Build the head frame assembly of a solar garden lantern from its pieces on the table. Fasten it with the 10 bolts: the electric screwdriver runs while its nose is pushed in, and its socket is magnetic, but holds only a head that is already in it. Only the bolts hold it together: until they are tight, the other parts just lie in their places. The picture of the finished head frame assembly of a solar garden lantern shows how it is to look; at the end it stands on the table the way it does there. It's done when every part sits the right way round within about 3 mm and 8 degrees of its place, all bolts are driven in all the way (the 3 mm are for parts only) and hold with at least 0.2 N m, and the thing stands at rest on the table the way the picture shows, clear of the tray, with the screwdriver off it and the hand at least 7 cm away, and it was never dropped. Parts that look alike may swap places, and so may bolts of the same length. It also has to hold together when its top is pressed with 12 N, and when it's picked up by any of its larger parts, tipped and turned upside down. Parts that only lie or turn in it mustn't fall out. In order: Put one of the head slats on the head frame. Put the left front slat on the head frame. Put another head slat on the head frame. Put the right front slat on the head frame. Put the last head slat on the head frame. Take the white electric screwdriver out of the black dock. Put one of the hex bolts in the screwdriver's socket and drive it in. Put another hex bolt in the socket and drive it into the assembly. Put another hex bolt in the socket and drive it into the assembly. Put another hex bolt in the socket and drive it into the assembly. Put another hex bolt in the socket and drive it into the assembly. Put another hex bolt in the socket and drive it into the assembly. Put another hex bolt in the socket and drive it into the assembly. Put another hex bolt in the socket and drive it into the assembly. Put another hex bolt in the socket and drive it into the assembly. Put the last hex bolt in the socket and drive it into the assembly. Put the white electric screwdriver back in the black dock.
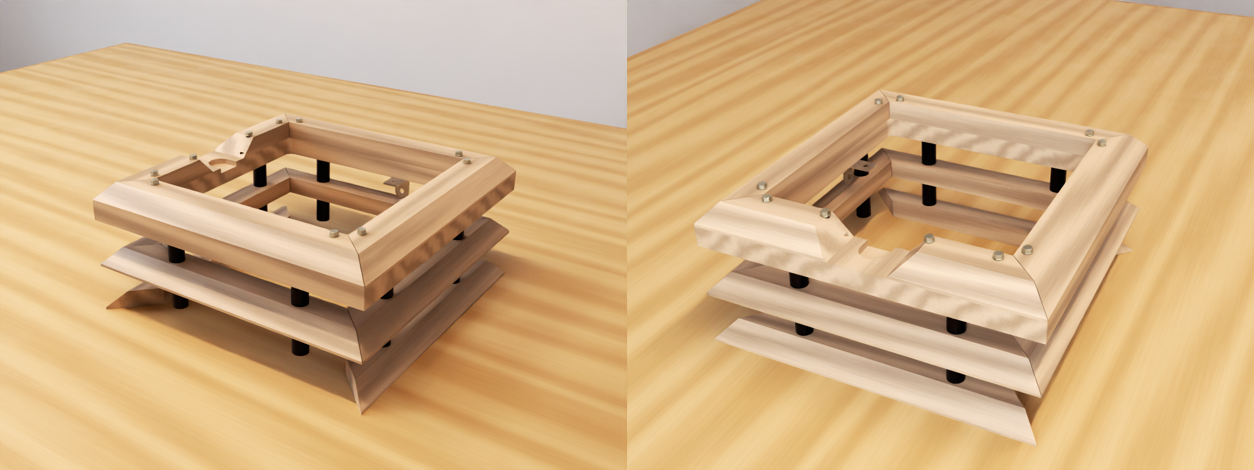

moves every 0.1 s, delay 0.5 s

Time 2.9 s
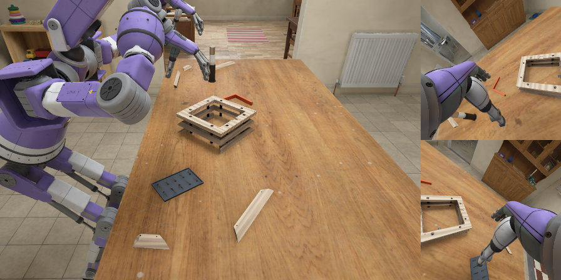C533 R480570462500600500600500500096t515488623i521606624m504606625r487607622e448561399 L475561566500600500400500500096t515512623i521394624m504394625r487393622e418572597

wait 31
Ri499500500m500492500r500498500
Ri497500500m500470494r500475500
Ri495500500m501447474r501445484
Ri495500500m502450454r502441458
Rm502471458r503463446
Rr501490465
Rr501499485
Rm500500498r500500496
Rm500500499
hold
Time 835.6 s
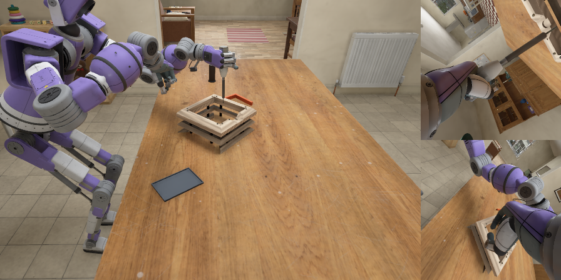C533 R461591479515599497520500598003t518534607i518560608m506543574r490540566e404571408 L532576511596505529471497596000t535436602i520462568m506463567r491466562e430604567

R501498497500501501500 L500502500i500493490
hold
R499500500
hold
Lt499499499
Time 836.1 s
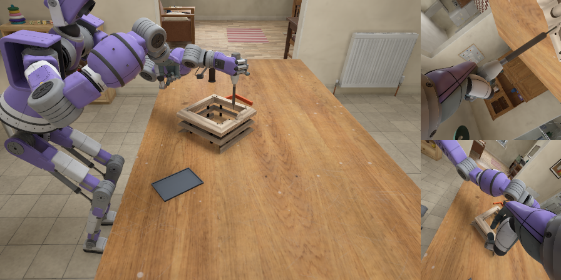C533 R463584470501600501531499595003t518534607i518560608m506543574r490540566e404568408 L537579508593506537463496593000t535436602i520462568m506463567r491466562e433599560

Lt499498499m499491491
hold
Lt498498499i501493491
hold
Lm500491491
Lt499497499
hold
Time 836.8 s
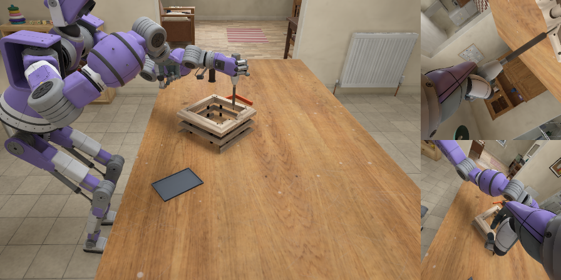C533 R463583469501600501531499595003t518534607i518560608m506543574r490540566e404568408 L537579508593506537463496593000t535436602i520462568m505463567r491466562e432599559

hold
Lt499497498
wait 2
Lt499496497
hold
Lm501491492
L501500500e501497502
L503501500
L507501500e504491503
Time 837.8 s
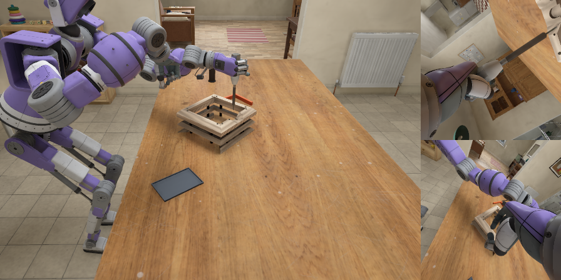C533 R463584470501600501531499595003t518534607i518560608m506543574r490540566e404568408 L537579508593506537463496593000t534435602i520462568m505463567r491466562e432599559

L511502499m500491491e506486503
L513503500e506484502
L511503500499500501500
L509502500i502493491e503490499
L505502499
L503502499t499497498e502494502
L501503499t500499499
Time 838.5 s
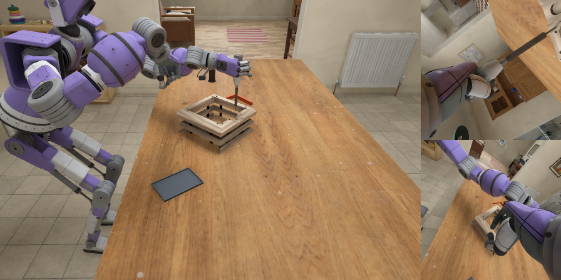C533 R463583469501600501531499595003t518534607i518560608m506543574r490540566e404567408 L541581508592506538463496593000t534435602i520462568m506463567r491466562e435593560

L500502500e502495504
L500503500t500499500
L500502500t499499500i501493490m499491491e501496504
hold
L500503500e501497503
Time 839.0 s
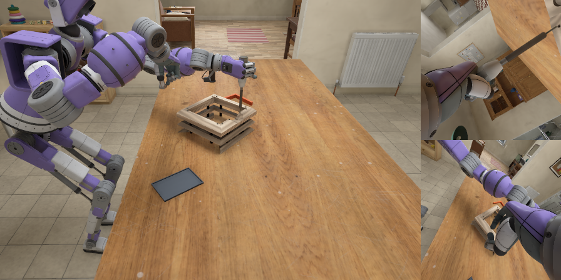C533 R463584469501600501531499595003t518534607i518560608m506543574r490540566e404568408 L544582507592506538463496593000t535435602i520462568m506463567r491466562e436590560

hold
Li501493490
Lm500491491
hold
hold
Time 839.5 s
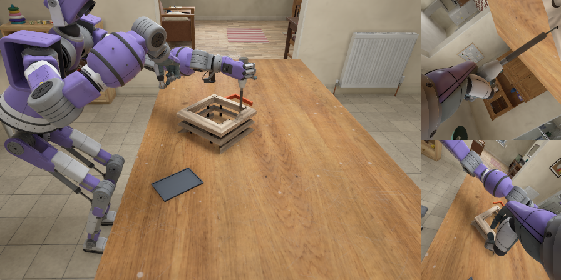C533 R463583470501600501531499595003t518534607i518560608m506543574r490540566e404568408 L544583507593506537463497593000t535436603i520462568m505463567r491466562e437588561

hold
Li500493490
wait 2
Lt499498499m501491491
hold
Lt499498498
Li501493490
L500501500t499497498
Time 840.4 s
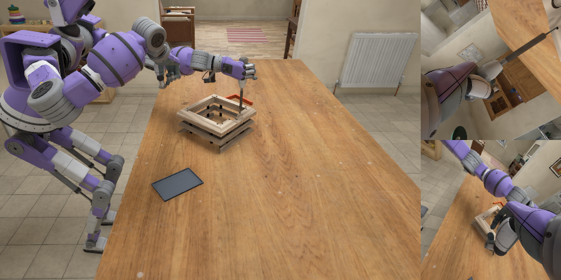C533 R463583470501600501531499595003t518534607i518560608m506543574r490540566e404568408 L544583507593507537463497593000t535436603i520462568m506463567r491466562e437588561

L500499501m500491491e501497503
L500498501
Le502495503
L500499499
L500500500
L500501500i502493491
L500502500t499497498
hold
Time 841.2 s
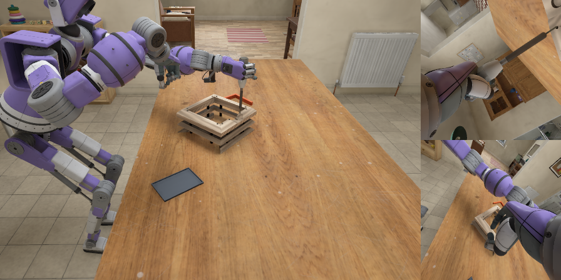C533 R463584470501600501531499595003t518534607i518560608m506543574r490540566e404568408 L544583507592507537463496593000t534435602i520462568m506463567r491466562e437587562

L500502500t500498499
Lt500499500
hold
L500502500
Li501493490
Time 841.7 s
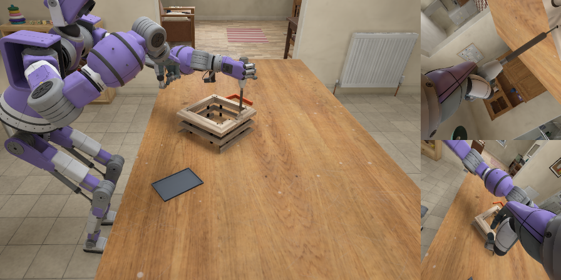C533 R463583470501600501531499595003t518534607i518560608m506543574r490540566e404568408 L544583507593507537463497593000t535435602i520462568m506463567r491466562e437587562

hold
Lm499491491
hold
Li500493491
Lm500491491
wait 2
L500501500t499498498
L499499500
L499497501
Li501493490
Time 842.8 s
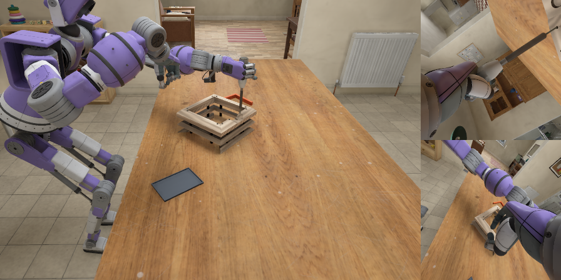C533 R463583470501600501531499595003t518534607i518560608m506543574r490540566e404568408 L544583507592507537463497593000t535436603i520462568m505463567r491466562e437587562

L500498500t499498499
L500500499
L500502499m501491491
L500502500t499497498
L500501500
L500500500
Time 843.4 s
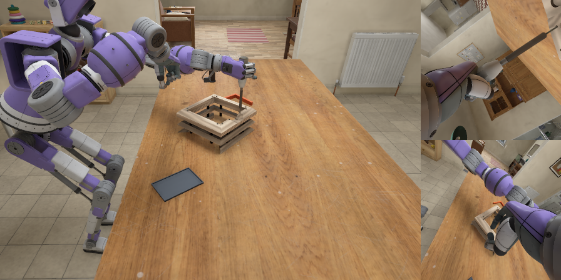C533 R463583470501600501531499595003t518534607i518560608m506543574r490540566e404568408 L544583508592506538463496593000t535435602i520462568m505463567r491466562e437587563

L500500500
Lm500491491
Li502493491
Lt498497499
hold
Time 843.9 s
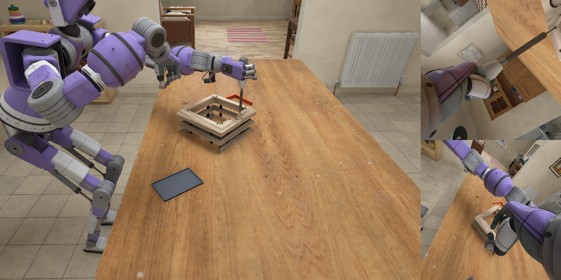C533 R463583470501600501531499595003t518534607i518560608m506543574r490540566e404568408 L544583508593506537463496593000t535435602i520462568m506463567r491466562e437587563

Lt499499499
Lt500499499
Lm499491491
Li501493490
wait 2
Li500493491
L500501500
L500503500
L500505500
L500506500m500491491
L499505500t499498499
L499504500
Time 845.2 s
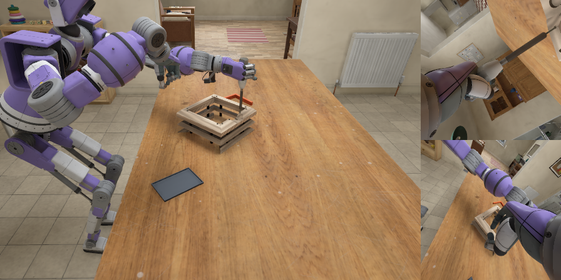C533 R463584470501600501531499595003t518534607i518560608m506543574r490540566e404568408 L544584508592506538463496593000t535436602i520462568m505463567r491466562e437587563

L500503500
L501502500t499497499
L501503500r499491490e501497501
L501504500i501493491m501491491
L502506501e501498501
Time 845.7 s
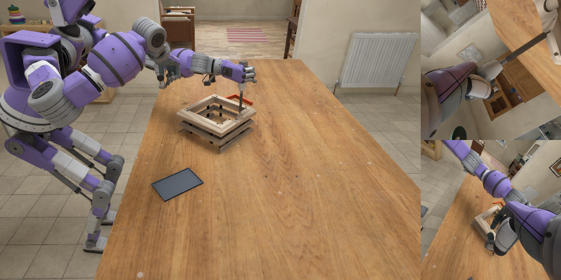C533 R463584470501600501531499595003t518534607i518560608m506543574r490540566e404568408 L544586508592506538463496593000t535436602i520462568m505463567r491466562e437589563

L502507501t499497498
Le500499501
hold
Lt499496497
Li502493491
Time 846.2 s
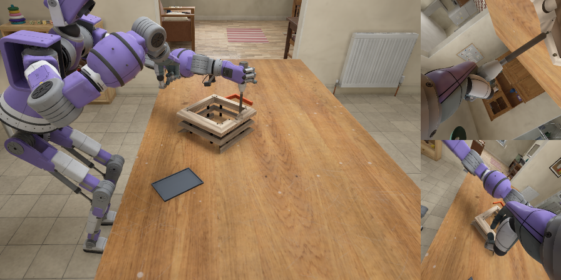C533 R463583470501600501531499595003t518534607i518560608m506543574r490540566e404568408 L544587508593507537463497593000t535435603i520462568m506463567r490466562e437587563

hold
Lm500491491
Lt499498499
Lt499499499
Lt500499500
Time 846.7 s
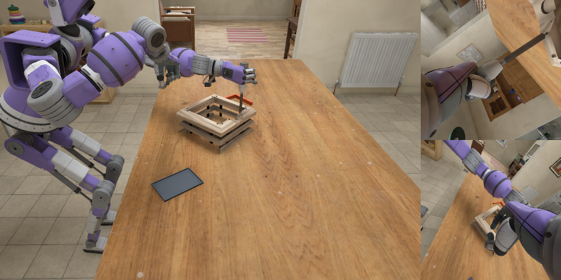C533 R463583470501600501531499595003t518534607i518560608m506543574r490540566e404567408 L544588508593508537463497593000t535435602i520462568m506463567r490466562e437586563

hold
hold
hold
Lt499498498i501493490
Lm499491491
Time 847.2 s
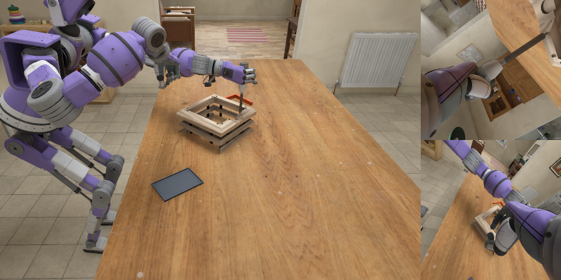C533 R463583470501600501531499595003t518534607i518560608m506543574r490540566e404567408 L544588508593508537463497593000t535436603i520462568m506463567r490466562e437586563

hold
Lt498498498
L500505500t498497498i500493491
hold
hold
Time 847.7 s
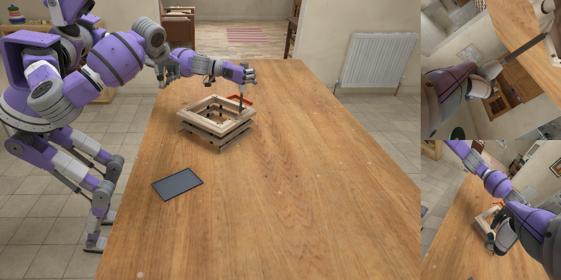C533 R463583470501600501531499595003t518534607i518560608m506543574r490540566e404567408 L544588508593508537463497593000t535436602i520462567m505463567r490466562e437586563

Lm501491491
hold
Li501493491
Lt499497499
hold
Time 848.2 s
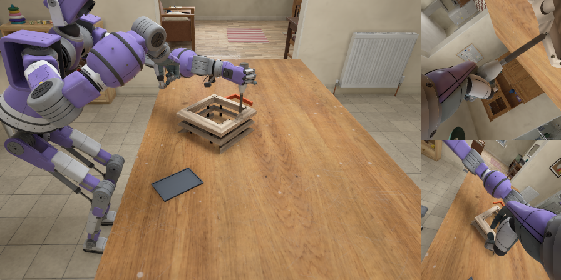C533 R463583470501600501531499595003t518534607i518560608m506543574r490540566e404567408 L544588508593507537463497593000t534435602i520462568m505463567r490466562e437587563

hold
hold
L501504501i502493491
hold
Lt499496498r500490490
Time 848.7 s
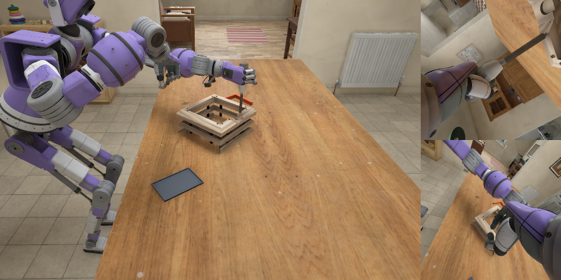C533 R463583470501600501531499595003t518534607i518560608m506543574r490540566e404567408 L544588508593507537463496593000t534435602i520462568m506463567r490466562e437587563

L500504500t500498499
Lt500499499
hold
hold
hold
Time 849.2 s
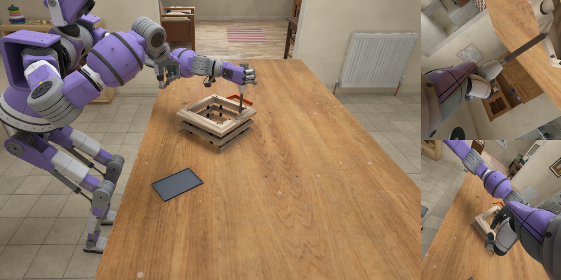C533 R463583470501600501531499595003t518534607i518560608m506543574r490540566e404567408 L544588508593508537463496593000t534435603i520462568m506463567r491466562e437587563

L501505501i501493491
Lt499498499
L500504500
L500504500
Lt499497498m499491491
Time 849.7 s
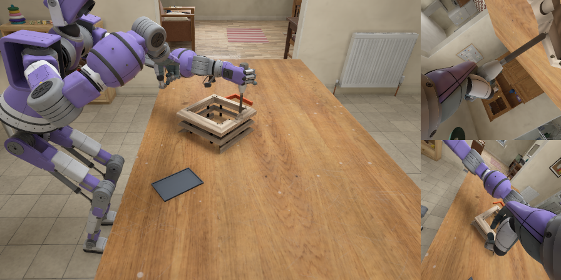C533 R463583470501600501531499595003t518534607i518560608m506543574r490540566e404567408 L544588508593507537463496593000t535436602i520462568m506463567r491466562e437587563

Li500493491
Lt498497498r499491490
hold
hold
Lt499497498
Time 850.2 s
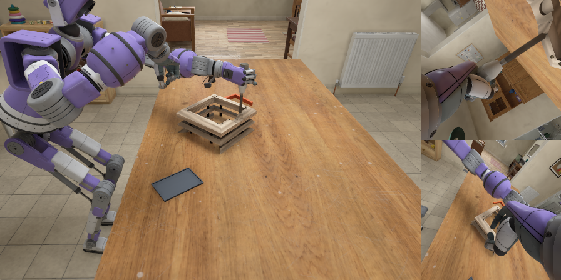C533 R463583470501600501531499595003t518534607i518560608m506543574r490540566e404567408 L544589508593507537463496593000t535436602i520462568m505463567r491466562e437587563

L501505501m501491491
Li501493491
hold
Lt499496498
hold
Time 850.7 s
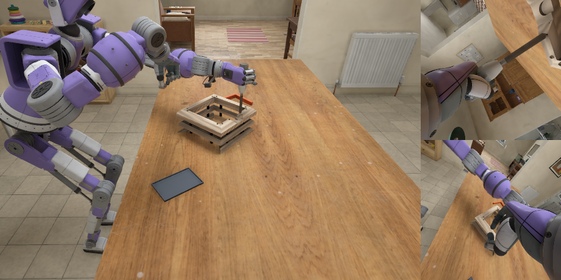C533 R463583470501600501531499595003t518534607i518560608m506543574r490540566e404567408 L544589508593507537463497593000t534435602i520462568m505463567r490466562e437587563

Li502493491
hold
L500503500t500496497
L500504500t500498498
Lt500499499
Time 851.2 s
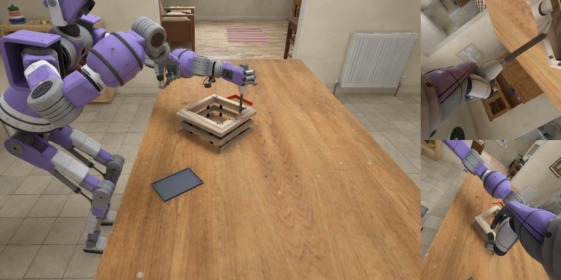C533 R463583470501600501531499595003t518534607i518560608m506543574r490540566e404567408 L544589508592508537463497593000t534435602i520462568m506463567r491466562e437587563

hold
hold
Lt499498499
hold
hold
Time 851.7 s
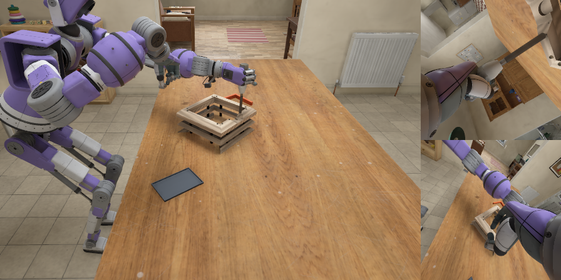C533 R463583470501600501531499595003t518534607i518560608m506543574r490540566e404567408 L544589508593507537463496593000t535435602i520462568m506463567r491466562e437587563

L500505500t498498499i501493490
Lt499498499
Lt499499499i500493491
L501504501m499491491
hold
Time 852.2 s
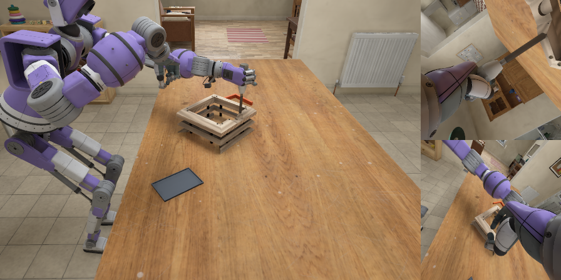C533 R463583470501600501531499595003t518534607i518560608m506543574r490540566e404567408 L544589508592507537463496593000t535436602i520462567m506463567r491466562e437587563

Lt499498499
Lm500491491
Li501493491
Lt500497499
hold
hold
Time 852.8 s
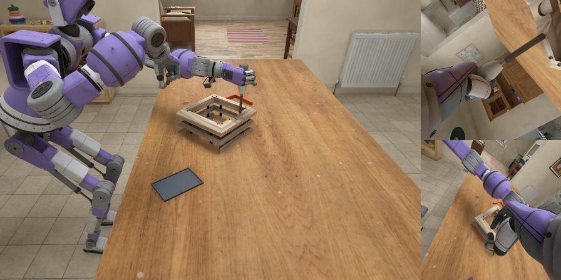C533 R463583470501600501531499595003t518534607i518560608m506543574r490540566e404567408 L544589508592508537463497593000t535436603i520462567m505463567r491466562e437587563

Lt499497498
Lm501491492r500490491
Lt499496498
Lt499496498
L500504501
L499502501501499499500t499496497
L499500501501497499500
L499499501500496499500
L498498501500497499500e501497499
L498496500500498499500t498496497m500491491r499491490
L499494500
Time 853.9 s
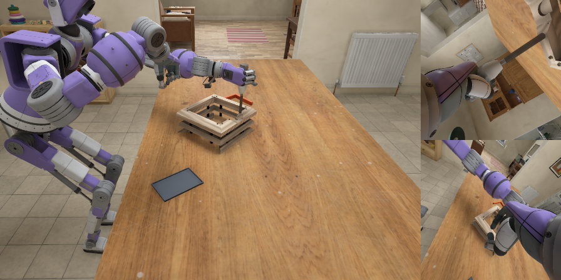C533 R463583470501600501531499595003t518534607i518560608m506543574r490540566e404567408 L544589508592507537463497593000t535435603i520462568m506463567r491466562e437587563

L500493500500499500500i501493491
L500494500
hold
hold
hold
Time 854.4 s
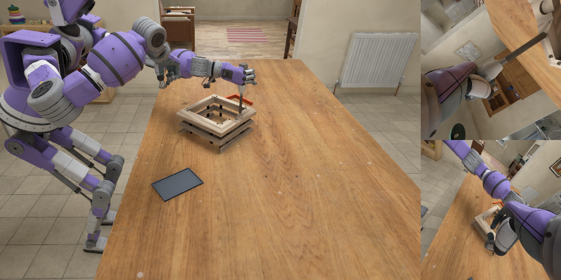C533 R463584470501600501531499595003t518534607i518560608m506543574r490540566e404567408 L544588508591506542458497591000t534435602i520462568m506463567r491466562e437586562

Lm499491491
hold
Li502493491
hold
Lt499497498
Lt500499500i501493491m500491491
hold
Lt500499500
hold
Lr499491489
hold
Lt499498498
hold
Lt498498498
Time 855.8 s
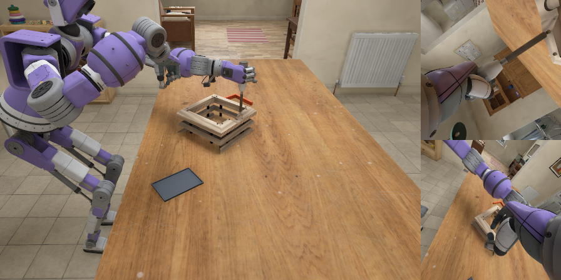C533 R463584470501600501531499595003t518534607i518560608m506543574r490540566e404567408 L544586508590506542458497591000t535435602i520462568m505463567r491466562e437586562

hold
Lt498498499
hold
Lt499497499m501491491
hold
Lt499498499i500493491
Lt500499499m500491491
hold
hold
hold
Lt499498499r499491490
hold
hold
Lt499497499
Li501493490
Lt499497498m499491491
hold
hold
hold
Lt499497498m500491491
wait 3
Li502493491
Lt499496498
hold
Lt500498499
Lt500499499r499490490
hold
Lt499499499m501491491
Li501493490
hold
Lt499498499
Li500493491
Lm500491491
Lt498497499
hold
hold
Lt499497498m499491491
hold
hold
Lt499496497r500490490
hold
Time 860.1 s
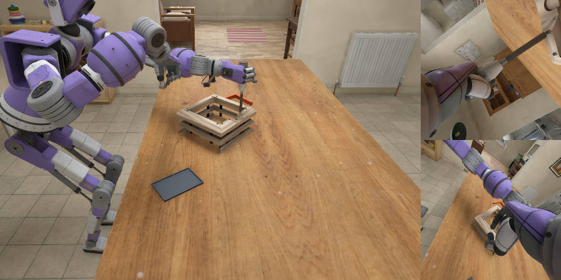C533 R463584470501600501531499595003t518534607i518560608m506543574r490540566e404567408 L544586508590506542458497591000t534435602i520462568m505463567r491466562e437586562

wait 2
Lm500491491
Li501493491
hold
L500498500
L500496501
L498493505m501491491r499490490
L496491510500499501500t500496497
L494491519500498501500
L491492528499496501500e501502529
L489495538499495500500
L488497543500494500500t499496498i502494490
L488499546500494501500m500491492
L488500547500494501500
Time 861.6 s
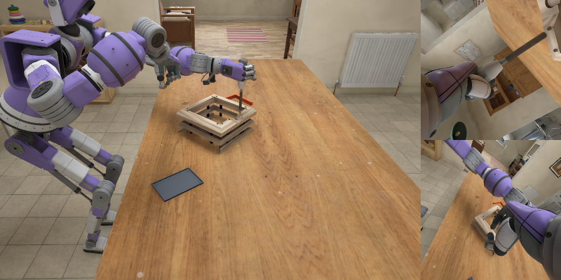C533 R463584469501600501531499595003t518534607i518560608m506543574r490540566e404567408 L543584511590506543457496590000t535435602i520462568m506463567r491466562e438586567

L489500548500494500500t499499499r498491490e489503536
L489499548499494500500t499500500m499491491
L488498548499493500500i501493490
L487499546500493501500
L487498546500493501500i500493491
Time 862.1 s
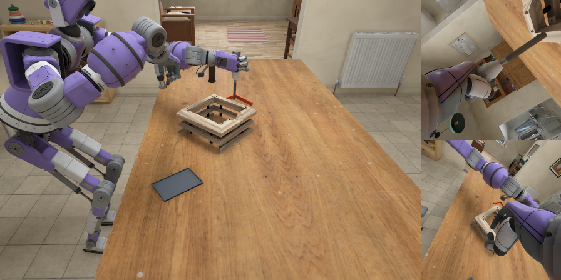C533 R463583469501600501531499595003t518534607i518560608m506543574r490540566e404568408 L537582533586506551449496586000t535435602i521462568m506463567r491466562e436589586

L488498546500494501500e485498531
L488499547500494500500t499498499
L487499548500494500500r500490490
L486499547499494501500e480496528
L486498546499494501500t499497498
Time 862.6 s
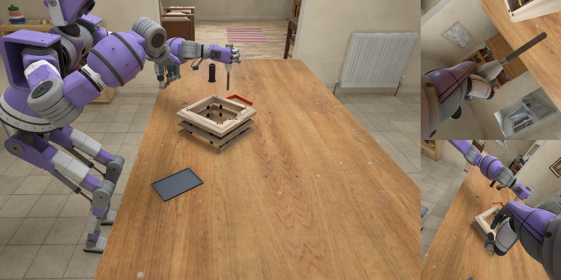C533 R463584469501600501531499595003t518534607i518560608m506543574r490540566e404567408 L530582558580506560440496580000t535436603i520462567m505463567r490466562e428591604

L487499546500494500500
L489500547500494500500
L489499547500494500500t499497498e479492522
L488499546499493501500
L486499546499493501500m501491491
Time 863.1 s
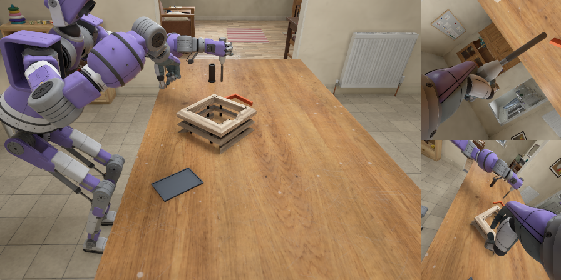C533 R463583470501600501531499595003t518534607i518560608m506543574r490540566e404567408 L523581586572507569431496572000t535436602i520462568m505463567r491466562e418589620

R500500500 L485499545499494501500t499497498i501493491
L486499546500494500500
L487499547500494500500
L488500546499494500500
L488499547499494500500t499496498m500491491e480488513
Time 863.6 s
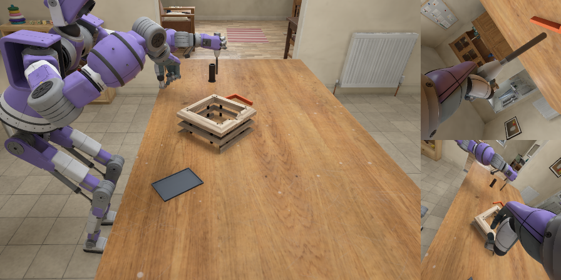C533 R463584470501600501531499595003t518534607i518560608m506543574r490540566e404567408 L517581612564506577423496564000t535435602i520462568m505463567r491466562e407586632

L487499547500494501500
L487498546500494501500
L487498542499495500500t499497498
L488498537499495500500t499499499
L492498526m499491491
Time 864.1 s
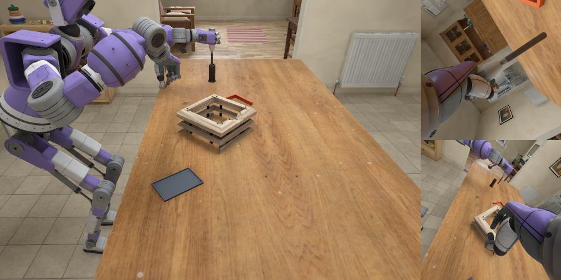C533 R463584470501600501531499595003t518534607i518560608m506543574r490540566e404567408 L510581634556506582418497557000t535435602i520462568m506463567r491466562e395582640

L496499517499498501500t500499500
L498500509
L499499503500499500500
Lt499498498r499491490
hold
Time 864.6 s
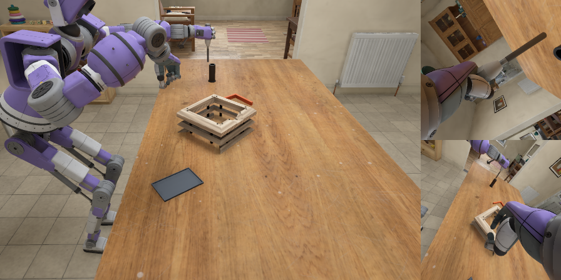C533 R463583470501600501531499595003t518534607i518560608m506543574r490540566e404567408 L504580658548506587413496548000t535436602i520462568m506463567r491466562e388578644

Lm500491491
Lt499498498
hold
Lt499497499
hold
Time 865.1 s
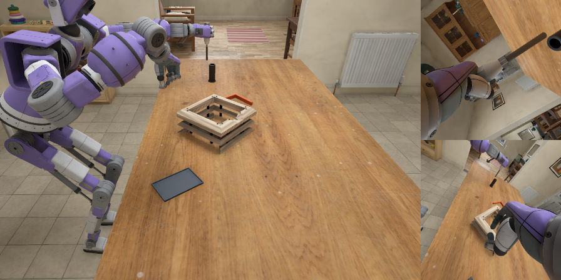C533 R463583470501600501531499595003t518534607i518560608m506543574r490540566e404567408 L503580660547506588412496547000t535435602i520462568m505463567r491466562e387578644

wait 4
Lt498497498
hold
L500500500m501491491
L502501503t500498499
L505504507t500499499
L509506511i502494490m500491491
L511508514
L512508515
L511509515
L508509511
L505508507i501493491
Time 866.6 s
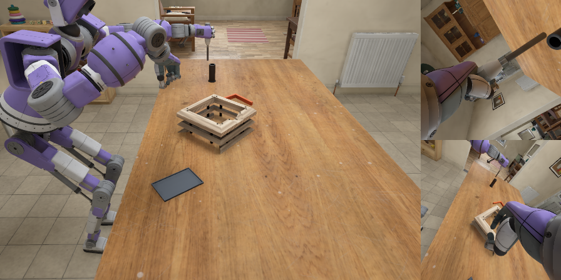C533 R463583470501600501531499595003t518534607i518560608m506543574r490540566e404567408 L506582663547506588412496547000t535436602i520462567m506463567r491466562e389579643

L503507503
L501507501i500493491m499491491
L500506500
L499505500
L500505500
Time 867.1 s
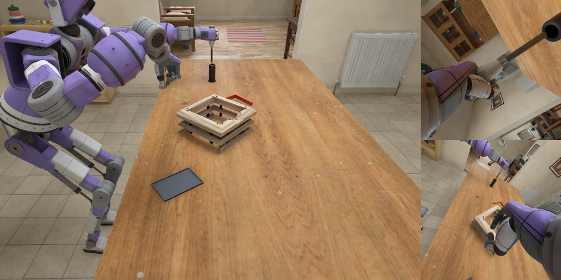C533 R463583470501600501531499595003t518534607i518560608m506543574r490540566e404567408 L511587669547506588412496547000t535436602i521462567m506463567r491466562e393582641

L500505500
L500504500
L500502500t499498499
hold
L499500500t499497499m500491491
